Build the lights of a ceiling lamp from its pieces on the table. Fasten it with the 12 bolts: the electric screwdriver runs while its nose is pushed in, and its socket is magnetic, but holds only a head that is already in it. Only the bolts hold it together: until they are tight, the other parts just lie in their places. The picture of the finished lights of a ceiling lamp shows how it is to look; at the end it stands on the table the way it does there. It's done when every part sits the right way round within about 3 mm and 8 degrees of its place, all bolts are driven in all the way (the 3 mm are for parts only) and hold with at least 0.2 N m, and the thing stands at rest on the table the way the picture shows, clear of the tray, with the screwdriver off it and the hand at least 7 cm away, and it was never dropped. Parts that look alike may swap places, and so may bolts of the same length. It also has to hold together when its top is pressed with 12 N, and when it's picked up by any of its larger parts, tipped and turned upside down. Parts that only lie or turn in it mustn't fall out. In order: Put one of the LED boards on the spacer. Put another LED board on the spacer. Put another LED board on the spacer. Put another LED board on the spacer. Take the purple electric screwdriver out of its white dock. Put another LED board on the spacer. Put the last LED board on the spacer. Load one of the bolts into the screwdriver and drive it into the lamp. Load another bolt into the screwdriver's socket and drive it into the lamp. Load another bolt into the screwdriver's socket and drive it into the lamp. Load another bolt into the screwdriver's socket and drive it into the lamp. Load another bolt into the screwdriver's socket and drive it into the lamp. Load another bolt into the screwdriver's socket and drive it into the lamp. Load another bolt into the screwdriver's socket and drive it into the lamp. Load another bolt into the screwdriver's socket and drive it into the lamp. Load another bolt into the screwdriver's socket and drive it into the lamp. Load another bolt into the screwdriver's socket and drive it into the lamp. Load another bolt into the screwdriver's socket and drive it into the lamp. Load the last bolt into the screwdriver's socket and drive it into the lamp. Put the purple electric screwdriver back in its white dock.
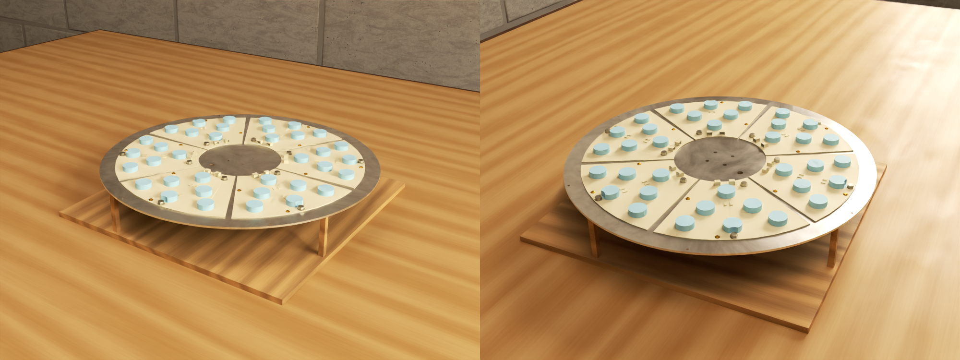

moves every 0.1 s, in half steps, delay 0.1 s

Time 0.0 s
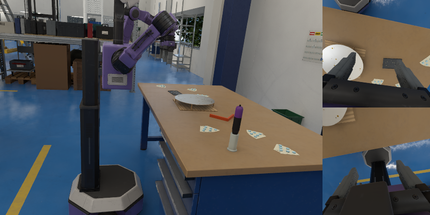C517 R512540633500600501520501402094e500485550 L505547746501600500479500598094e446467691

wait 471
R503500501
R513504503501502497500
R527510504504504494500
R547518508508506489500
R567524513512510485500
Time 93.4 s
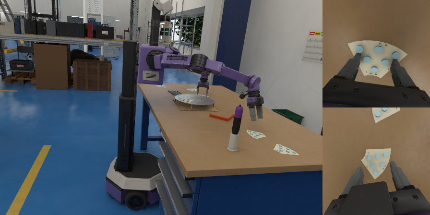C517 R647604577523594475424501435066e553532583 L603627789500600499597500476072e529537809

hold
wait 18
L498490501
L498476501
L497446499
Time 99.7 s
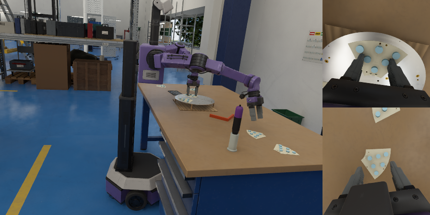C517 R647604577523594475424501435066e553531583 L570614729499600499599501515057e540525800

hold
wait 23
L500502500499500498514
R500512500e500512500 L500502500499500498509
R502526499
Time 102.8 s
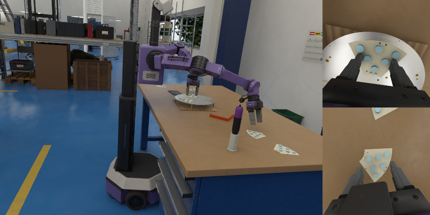C517 R647614577523594475424501435066e555536585 L570612730500600499599501515072e539525801

R502548499 L509456576500478500500
R500526500 L514470607500468500500
L519486631500462500500
L521496644500458500500
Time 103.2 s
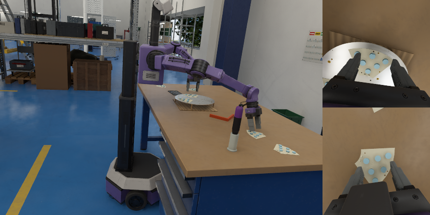C517 R647620577523594475424501435066e556539587 L572607740500600498597500526072e531524806

L523500649501456502500
R500500500 L523500652501456502500
L523500652503456501500
L523500654503456501500
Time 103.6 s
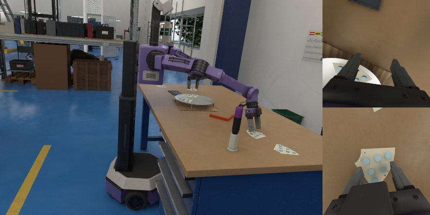C517 R647621577523594475424501435066e556539587 L575606762500600498588501547072e516528815

L523500654503454501500
L523498654503454501500
L523498652503454501500
L523498652503456501500
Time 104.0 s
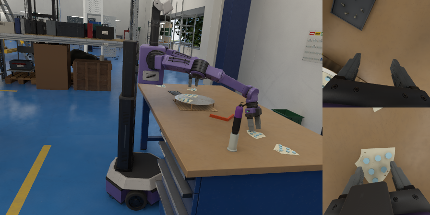C517 R647620577523594475424501435066e556539587 L578606785500600498575501566072e505533819

L520498651503456501500
L516498653502456499500
L515498654502456499500
L514500657502454499500
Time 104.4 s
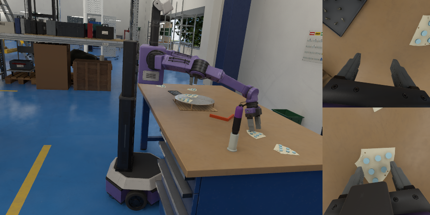C517 R648620577523594475424501435066e556539587 L581606807500600499558501581072e500536820

L515502656503454501500
L519504654503456501500
L521502644503458501500e545484491
L523500630502462499500
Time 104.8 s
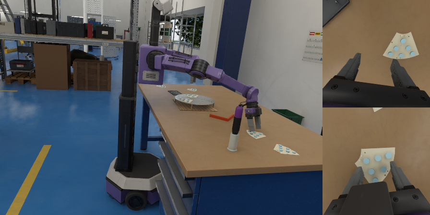C517 R647620577523594475424501435066e556539587 L584606832500600499536501593072e503535819

L518498607502468499500
L515498584502476499500
L511498557502484499500
hold
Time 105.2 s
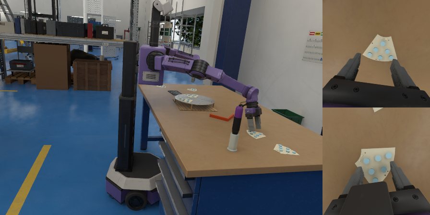C517 R648620577523594475424501435066e556540586 L586606845500600498523502597072e509533818

hold
hold
L501498502
hold
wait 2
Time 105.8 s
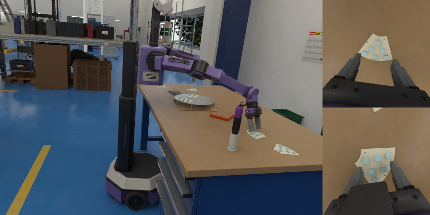C517 R647620577523594475424501435066e556540586 L587606848501600499520501598072e511532817

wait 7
R500506500
R500514500
R499522498
R499526498
R499524498
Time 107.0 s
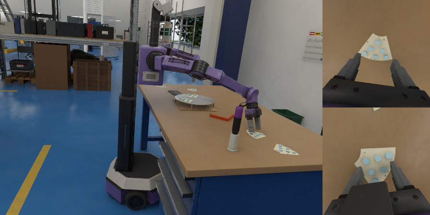C517 R648622577523594475424501435066e556541587 L587606848501600499520501598072e511532817

R500518500
hold
R500504500
hold
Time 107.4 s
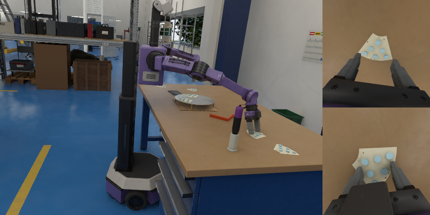C517 R648625577523594475424501435066e556542588 L587606848501600499520501598072e511532817

R500500500500500500474
R500500500
hold
hold
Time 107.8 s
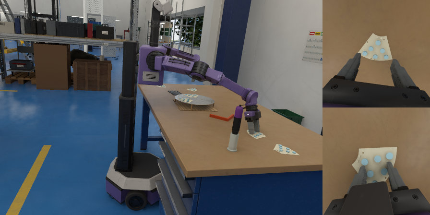C517 R648625577523594475424501435050e556542588 L587606848501600499520501598072e511532817

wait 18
R500490500
R498474501
R496446502
R494420505500498500500
